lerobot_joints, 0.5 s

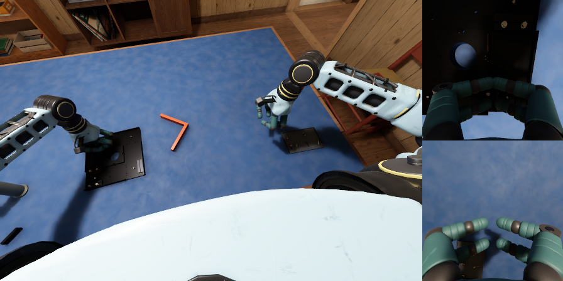R joints 33 74 -44 120 83 -81 34, 384 -271 865, -2 21 -98, 100 9 0, 10, tips 19 -13 109, 19 13 109, -19 13 109, -19 -13 109. L joints 55 58 -74 85 76 -81 -61, 460 345 772, -12 -1 -99, -6 100 0, 0, tips 19 5 108, 19 -5 108, -19 -9 108, -19 11 108. Torso joints 682. Base. Camera 114 -14 1361, 43 -10 -90, -22 -97 0
{"right_j1.pos": 32.7, "right_j2.pos": 74.0, "right_j3.pos": -44.4, "right_j4.pos": 120.2, "right_j5.pos": 83.0, "right_j6.pos": -80.8, "right_j7.pos": 34.3, "right_grip.pos": 9, "right_thumb_x.pos": 18.6, "right_thumb_y.pos": -13.1, "right_thumb_z.pos": 109.2, "right_index_x.pos": 18.6, "right_index_y.pos": 13.0, "right_index_z.pos": 109.2, "right_middle_x.pos": -18.6, "right_middle_y.pos": 12.9, "right_middle_z.pos": 109.0, "right_ring_x.pos": -18.6, "right_ring_y.pos": -13.3, "right_ring_z.pos": 109.2, "left_j1.pos": 55.0, "left_j2.pos": 57.9, "left_j3.pos": -73.9, "left_j4.pos": 85.0, "left_j5.pos": 76.5, "left_j6.pos": -80.5, "left_j7.pos": -60.6, "left_grip.pos": 0, "left_thumb_x.pos": 18.6, "left_thumb_y.pos": 5.0, "left_thumb_z.pos": 107.9, "left_index_x.pos": 18.6, "left_index_y.pos": -5.0, "left_index_z.pos": 107.6, "left_middle_x.pos": -18.6, "left_middle_y.pos": -8.6, "left_middle_z.pos": 107.9, "left_ring_x.pos": -18.6, "left_ring_y.pos": 10.9, "left_ring_z.pos": 107.9, "t1.pos": 682.3, "forward.pos": 0.0, "left.pos": 0.0, "turn_left.pos": 0.0}

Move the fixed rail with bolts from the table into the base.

{"right_j1.pos": 32.7, "right_j2.pos": 73.9, "right_j3.pos": -44.5, "right_j4.pos": 120.1, "right_j5.pos": 82.9, "right_j6.pos": -80.9, "right_j7.pos": 34.3, "right_grip.pos": 9, "right_thumb_x.pos": 18.6, "right_thumb_y.pos": -12.7, "right_thumb_z.pos": 108.9, "right_index_x.pos": 18.6, "right_index_y.pos": 12.9, "right_index_z.pos": 109.3, "right_middle_x.pos": -18.6, "right_middle_y.pos": 13.3, "right_middle_z.pos": 109.2, "right_ring_x.pos": -18.6, "right_ring_y.pos": -13.6, "right_ring_z.pos": 109.4, "left_j1.pos": 54.7, "left_j2.pos": 57.6, "left_j3.pos": -74.0, "left_j4.pos": 84.4, "left_j5.pos": 76.3, "left_j6.pos": -80.1, "left_j7.pos": -60.9, "left_grip.pos": 0, "left_thumb_x.pos": 18.6, "left_thumb_y.pos": 3.6, "left_thumb_z.pos": 107.0, "left_index_x.pos": 18.6, "left_index_y.pos": -3.1, "left_index_z.pos": 106.3, "left_middle_x.pos": -18.6, "left_middle_y.pos": -5.9, "left_middle_z.pos": 106.2, "left_ring_x.pos": -18.6, "left_ring_y.pos": 8.0, "left_ring_z.pos": 106.1, "t1.pos": 682.3, "forward.pos": -0.1, "left.pos": -0.1, "turn_left.pos": 0.0}
